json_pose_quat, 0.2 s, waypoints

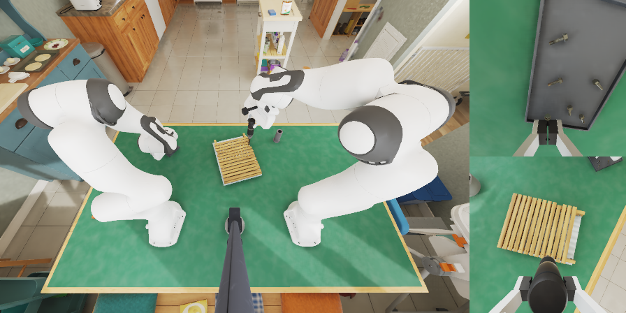R 484 -93 1022, -23 41 -88, 87 49 0, 36. L 451 427 790, 0 0 -100, 91 -42 0, 2. Head 0 60. Camera -93 0 1656, 50 0 -87, 0 -100 0
{"right": {"position": [0.484, -0.093, 1.022], "rotation": [0.210, -0.489, -0.838, -0.121], "gripper": 0.036}, "left": {"position": [0.451, 0.427, 0.790], "rotation": [0.001, 0.842, 0.540, -0.002], "gripper": 0.002}, "head": [-0.001, 1.048]}

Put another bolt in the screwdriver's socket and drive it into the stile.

{"right": {"position": [0.483, -0.093, 1.019], "rotation": [0.209, -0.488, -0.839, -0.122], "gripper": 0.026}, "left": {"position": [0.453, 0.424, 0.792], "rotation": [0.001, 0.832, 0.554, -0.002], "gripper": 0.000}, "head": [-0.002, 1.049]}
